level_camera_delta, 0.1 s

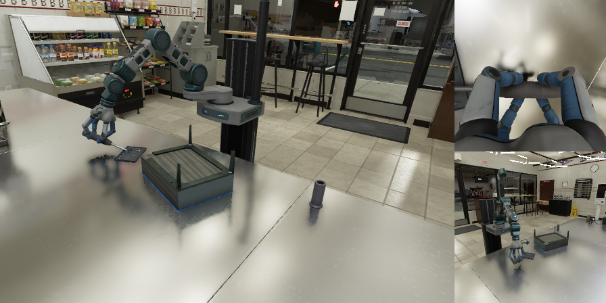R -579 539 1280, -35 93 -13, -63 -13 77, 44, tips 0 -32 155, 31 0 155, 0 31 156, -30 0 155. Base. Camera 1358, 2 41 91, 100 -5 0

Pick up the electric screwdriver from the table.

R500490500500500500485t500521491i468498483m502467482r531498483 B500500500
